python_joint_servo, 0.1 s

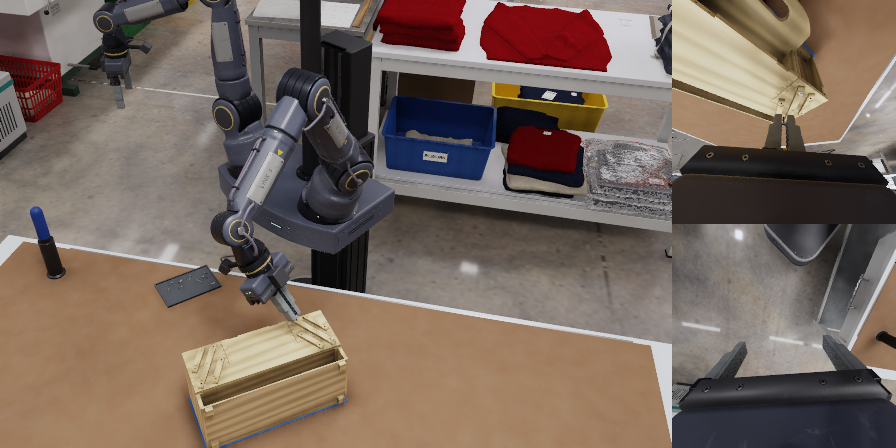R joints 81 -11 28 102 -7 72 -7, 235 -488 312, 0 0 -100, 71 71 0, 110. L joints -16 36 -33 90 -38 66 110, 463 400 204, -19 52 -83, -97 -22 9, 6. Torso joints 506. Base. Camera 1134 1082 1186, -60 -51 -62, -66 75 2
right.servo_j([1.420, -0.195, 0.486, 1.772, -0.120, 1.264, -0.121])
right.gripper.move(0.110)
left.servo_j([-0.284, 0.634, -0.568, 1.571, -0.661, 1.157, 1.922])
left.gripper.move(0.006)
torso.move(0.506)
base.move(0.000, 0.000, 0.000)

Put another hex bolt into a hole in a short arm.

left.servo_j([-0.263, 0.682, -0.597, 1.554, -0.639, 1.133, 2.028])
left.gripper.move(0.000)
